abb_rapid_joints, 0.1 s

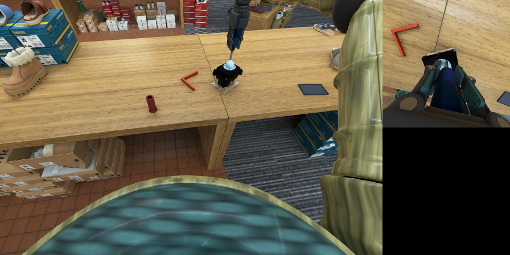R joints 113 16 48 53 -50 -79 12, 989 -173 239, 0 0 -100, 20 -98 0, 31. Torso joints 577. Base. Camera 123 4 656, 59 3 -81, 6 -100 0
MoveAbsJ [113.4,16.4,47.8,53.3,-50.4,-78.5,12.5], vmax, fine, tool0;
g_MoveTo 31.3;
Set_torso [577.0];
Set_base [0.0,0.0,0.0];

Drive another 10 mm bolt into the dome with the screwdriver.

MoveAbsJ [113.0,16.2,47.7,53.0,-50.4,-78.6,12.4], vmax, fine, tool0;
g_MoveTo 0.0;
Set_base [-0.2,0.0,0.0];
